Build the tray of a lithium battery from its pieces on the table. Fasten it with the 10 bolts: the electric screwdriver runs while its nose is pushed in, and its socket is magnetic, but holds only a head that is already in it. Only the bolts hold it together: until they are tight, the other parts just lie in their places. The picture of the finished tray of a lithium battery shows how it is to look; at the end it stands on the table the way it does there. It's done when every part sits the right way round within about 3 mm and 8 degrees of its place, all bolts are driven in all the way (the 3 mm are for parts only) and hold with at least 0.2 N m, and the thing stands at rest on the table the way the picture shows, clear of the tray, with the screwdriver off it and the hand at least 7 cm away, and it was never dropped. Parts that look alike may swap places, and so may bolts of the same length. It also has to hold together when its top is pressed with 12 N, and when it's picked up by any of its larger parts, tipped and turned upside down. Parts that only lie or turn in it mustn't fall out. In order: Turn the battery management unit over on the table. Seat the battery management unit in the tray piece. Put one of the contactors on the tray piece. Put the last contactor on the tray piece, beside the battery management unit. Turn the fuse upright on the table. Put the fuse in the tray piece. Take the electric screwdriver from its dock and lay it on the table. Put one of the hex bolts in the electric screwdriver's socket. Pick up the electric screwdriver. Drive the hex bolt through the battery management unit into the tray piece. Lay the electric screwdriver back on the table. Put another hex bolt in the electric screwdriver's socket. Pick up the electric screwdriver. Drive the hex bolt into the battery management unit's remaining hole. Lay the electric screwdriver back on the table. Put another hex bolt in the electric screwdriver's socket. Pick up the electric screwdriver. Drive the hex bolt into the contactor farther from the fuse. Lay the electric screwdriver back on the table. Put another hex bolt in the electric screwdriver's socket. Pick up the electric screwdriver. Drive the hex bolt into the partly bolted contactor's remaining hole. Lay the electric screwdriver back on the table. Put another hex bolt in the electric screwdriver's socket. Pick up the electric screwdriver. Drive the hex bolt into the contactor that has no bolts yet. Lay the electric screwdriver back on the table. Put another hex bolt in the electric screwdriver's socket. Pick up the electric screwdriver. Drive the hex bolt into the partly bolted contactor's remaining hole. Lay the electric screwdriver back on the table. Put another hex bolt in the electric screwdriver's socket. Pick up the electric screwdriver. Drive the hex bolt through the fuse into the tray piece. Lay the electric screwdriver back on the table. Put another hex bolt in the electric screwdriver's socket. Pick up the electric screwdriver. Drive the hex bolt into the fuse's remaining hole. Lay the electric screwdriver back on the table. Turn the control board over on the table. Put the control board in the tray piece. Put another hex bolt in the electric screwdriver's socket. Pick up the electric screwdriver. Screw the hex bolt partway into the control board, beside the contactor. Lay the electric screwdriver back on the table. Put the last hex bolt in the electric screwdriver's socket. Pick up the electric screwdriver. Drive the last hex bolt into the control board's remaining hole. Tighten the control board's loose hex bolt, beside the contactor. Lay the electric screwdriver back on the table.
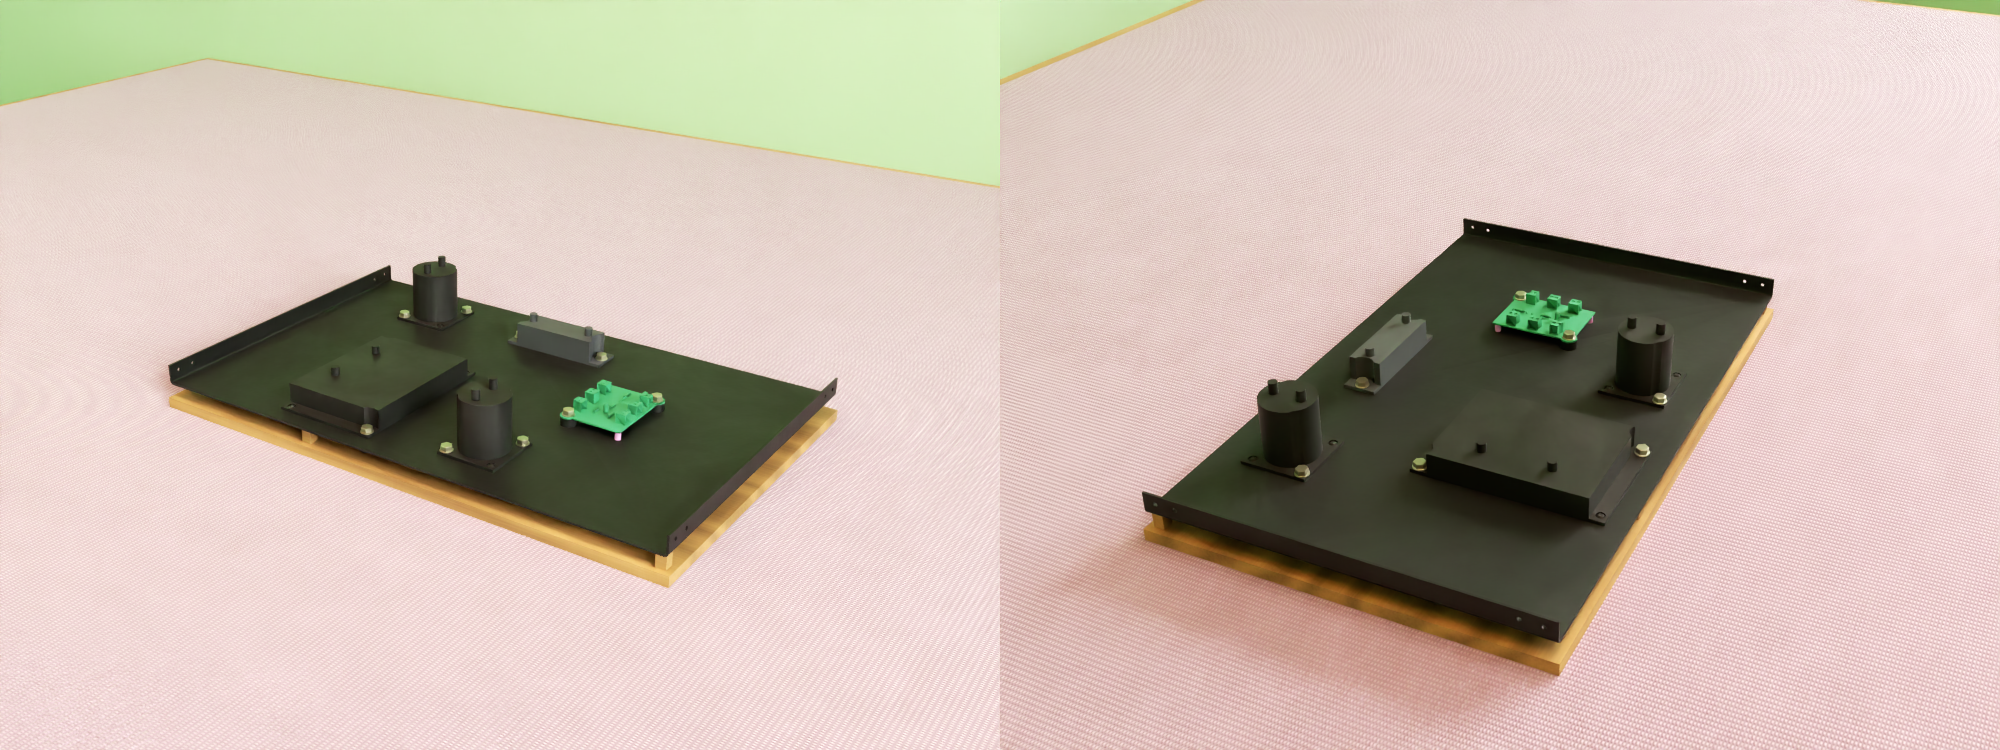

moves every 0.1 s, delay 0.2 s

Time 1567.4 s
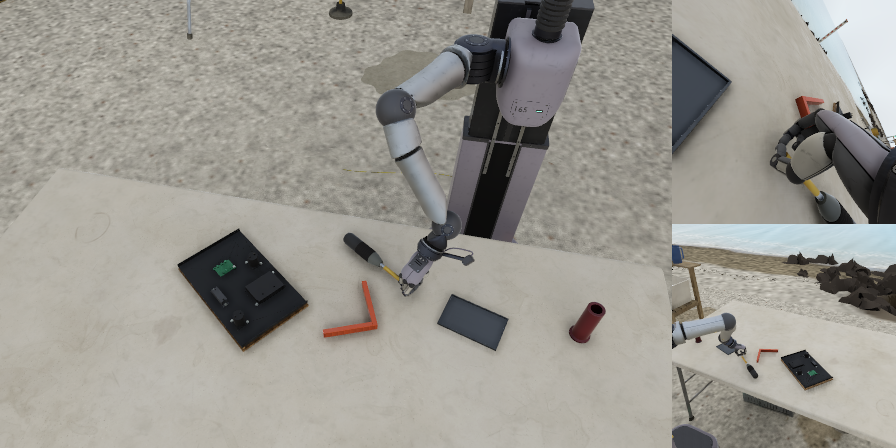C549 R545778432495600506425500434000t515534590i516545591m505537557r492535551e534680487

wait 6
R501499501
R501499502
hold
R500499502
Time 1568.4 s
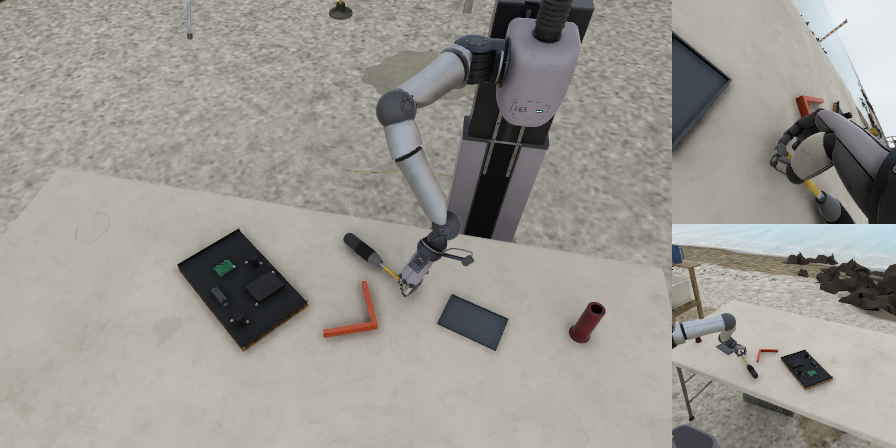C549 R545778432494600506425500434000t515534590i516545591m505537557r492535551e534680487

R499499502
R499499502
R499499502
R499499502
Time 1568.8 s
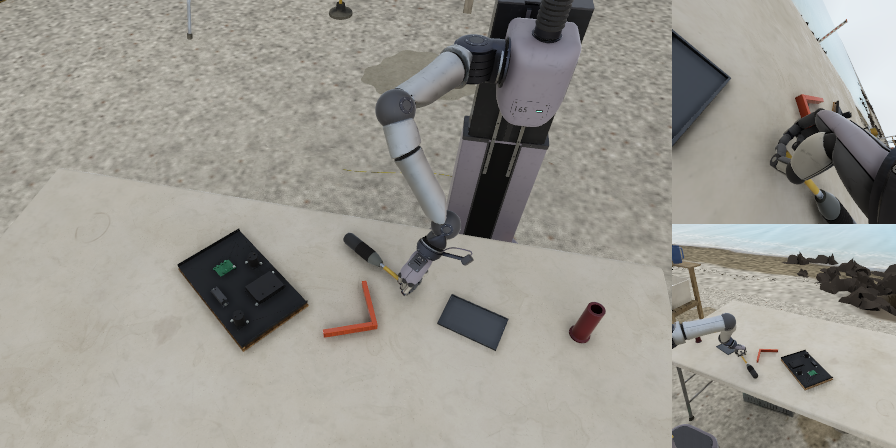C549 R545778433494600506425500434000t515534590i516545591m505537557r492535551e533680488

R499499502
Rt500501500
R500499502
R501500502
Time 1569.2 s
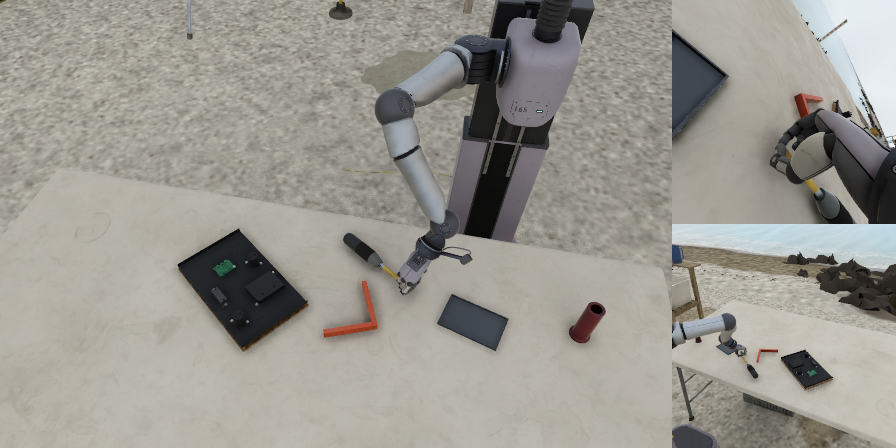C549 R544778433494600506425500434000t515534590i516545591m505537557r492535551e533680488

hold
R501501501
hold
R501501501
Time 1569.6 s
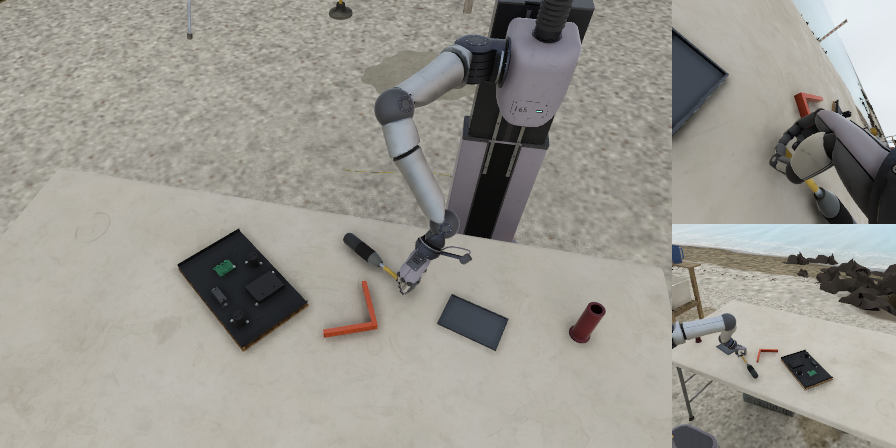C549 R544778434494600506425500434000t515534590i516545591m505537557r492535551e533680488

R500501501
R500501501499500499500
R500500501496500496500
R501499501492500493500
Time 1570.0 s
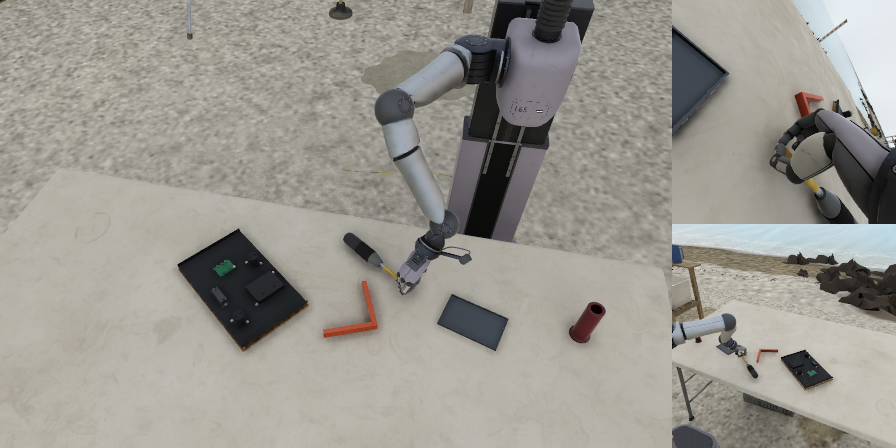C549 R544779434494600506425500434000t515534590i516545591m505537557r492535551e533681488

R500498502489500490500
R500498502490500489500
R501499502496500489500
R502500502503500490500
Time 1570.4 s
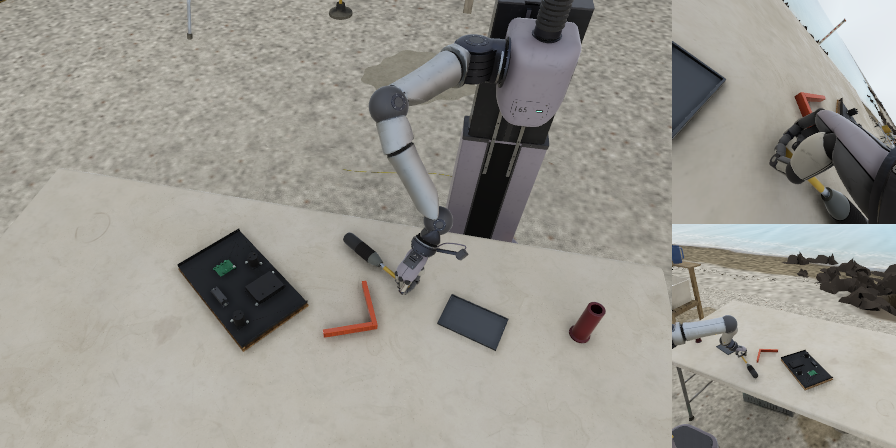C549 R544779434505600495425500434000t515534590i516545591m505537557r492535551e528681493

R501499501508500489500
R501499501511500488500
R501498501511500488500
R501499501509500490500
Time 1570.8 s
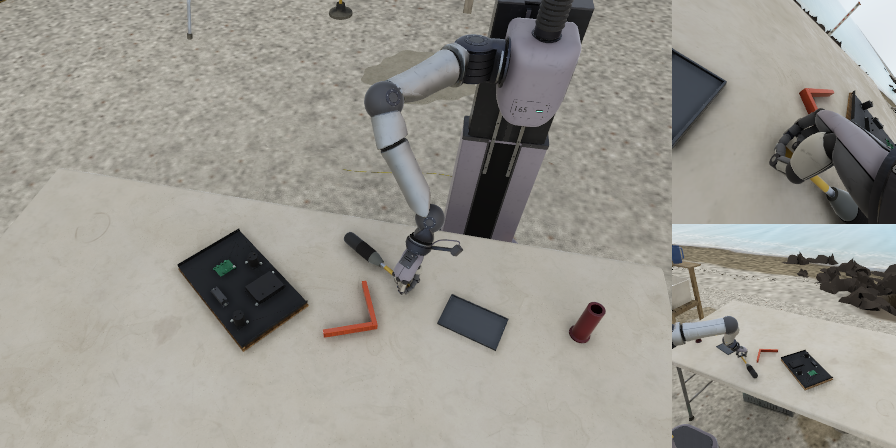C549 R545779434518598502426515435000t515534590i516545591m505537557r492535551e527679495

R501498500502500497500
R500499500496500504500
R499499500490500511500
R499500500487500515500
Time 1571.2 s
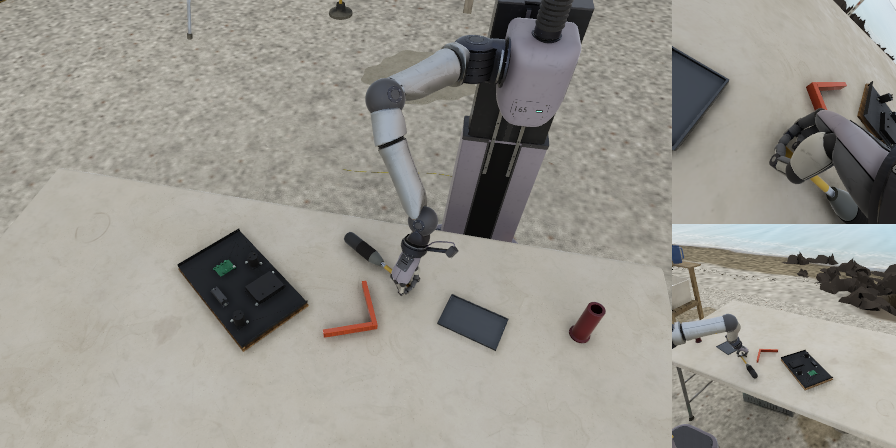C549 R545778435524597507427522435000t515534590i516545591m505537557r492535551e528678494

R499499499485500516500
R499499499484500517500
R500499499485500516500
R500500499486500515500e503516498
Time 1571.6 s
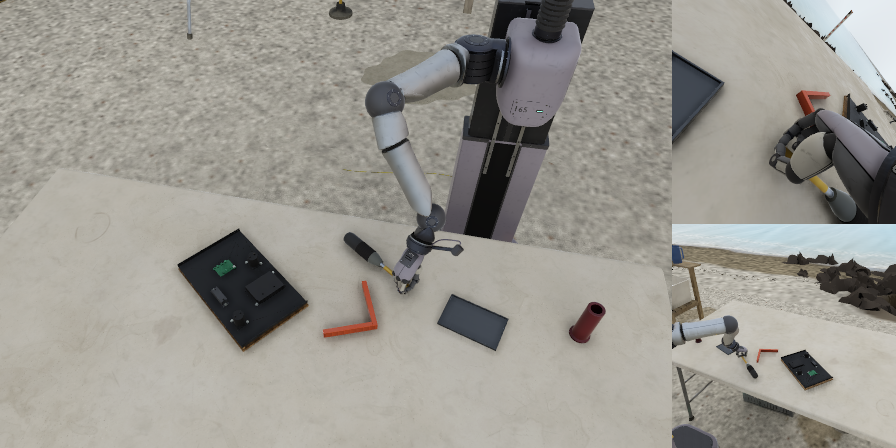C549 R544779434505599491425498434000t516534590i516545591m505537557r492535551e528681494

R500500499487500513500
R501500500489500509500
R502500501493499500500
R502499501497498490500
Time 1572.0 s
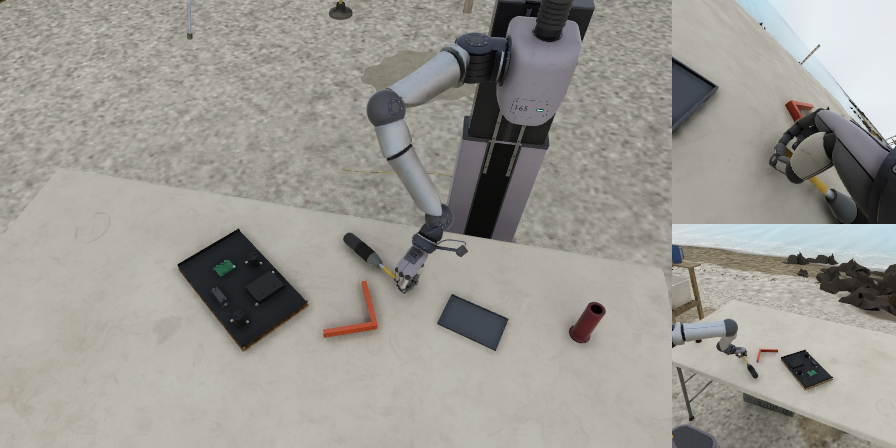C549 R543779433490597476427476436000t516534590i516545591m505537557r492535551e529686493

R501499502500498483500
R501499502502498480500
R501499502505499482500t499501499
R501499501507499487500
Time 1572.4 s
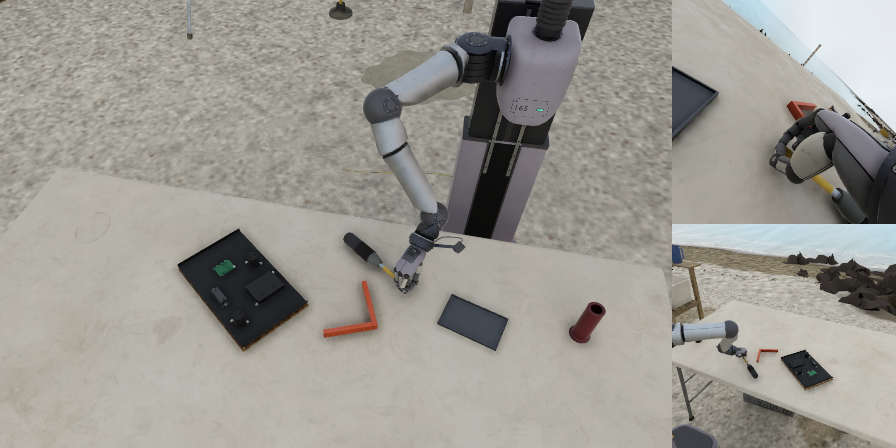C549 R544779433505596474425486435000t515534590i516545591m505537557r492535551e526685498

R500498501505500492500
R500499500t499501500
R501499499
R502499498
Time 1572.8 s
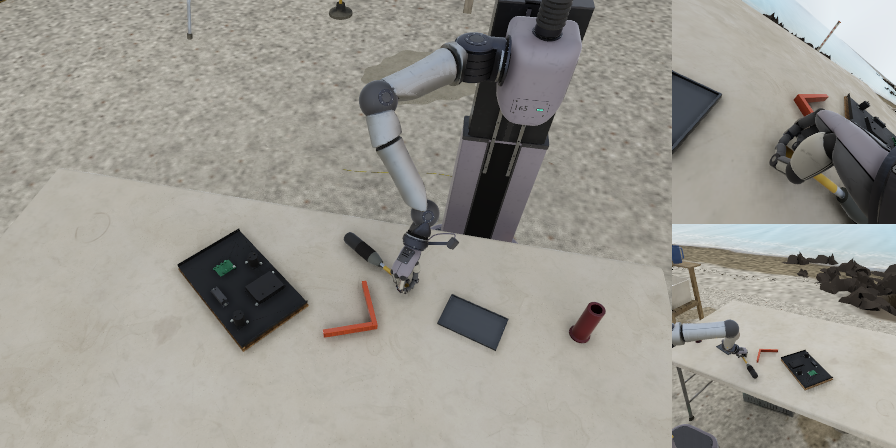C549 R544779434517596480425500434000t515534590i516545591m505537557r492535551e525682499

R504499497
R505499496
R506499496
R505499497
